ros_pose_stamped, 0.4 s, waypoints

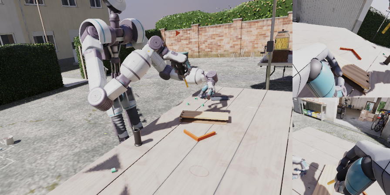R 561 -4 1107, -2 38 -93, 98 18 5, 25, tips 22 36 153, 33 80 153, 8 82 153. L 576 237 859, -42 -68 -60, -83 55 -4, 0, tips 24 -46 133, 27 -71 136, 9 -54 92. Base. Camera 1133 -1066 1352, -61 73 -31, 78 61 -11
right_pose: {position: {x: 0.5611, y: -0.0042, z: 1.1070}, orientation: {x: -0.624, y: -0.757, z: -0.140, w: 0.131}}
right_gripper: {position: 0.0248}
right_thumb: {thumb_x: 0.0219, thumb_y: 0.0359, thumb_z: 0.1527}
right_index: {index_x: 0.0334, index_y: 0.0803, index_z: 0.1534}
right_middle: {middle_x: 0.0080, middle_y: 0.0821, middle_z: 0.1530}
left_pose: {position: {x: 0.5763, y: 0.2371, z: 0.8585}, orientation: {x: 0.415, y: -0.793, z: 0.229, w: 0.384}}
left_gripper: {position: 0.0000}
left_thumb: {thumb_x: 0.0241, thumb_y: -0.0458, thumb_z: 0.1332}
left_index: {index_x: 0.0272, index_y: -0.0708, index_z: 0.1356}
left_middle: {middle_x: 0.0089, middle_y: -0.0542, middle_z: 0.0918}
base: {forward: 0.0000, left: 0.0000, turn_left: 0.000}

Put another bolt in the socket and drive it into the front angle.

right_pose: {position: {x: 0.5611, y: -0.0045, z: 1.1083}, orientation: {x: -0.624, y: -0.757, z: -0.140, w: 0.131}}
right_gripper: {position: 0.0106}
right_thumb: {thumb_x: 0.0236, thumb_y: 0.0616, thumb_z: 0.1437}
right_index: {index_x: 0.0321, index_y: 0.0697, index_z: 0.1503}
right_middle: {middle_x: 0.0079, middle_y: 0.0672, middle_z: 0.1462}
left_pose: {position: {x: 0.5787, y: 0.2294, z: 0.8551}, orientation: {x: 0.303, y: -0.866, z: 0.153, w: 0.368}}
left_gripper: {position: 0.0004}
left_thumb: {thumb_x: 0.0242, thumb_y: -0.0433, thumb_z: 0.1332}
left_index: {index_x: 0.0273, index_y: -0.0733, index_z: 0.1355}
left_middle: {middle_x: 0.0089, middle_y: -0.0541, middle_z: 0.0931}
base: {forward: -0.0003, left: 0.0002, turn_left: 0.000}
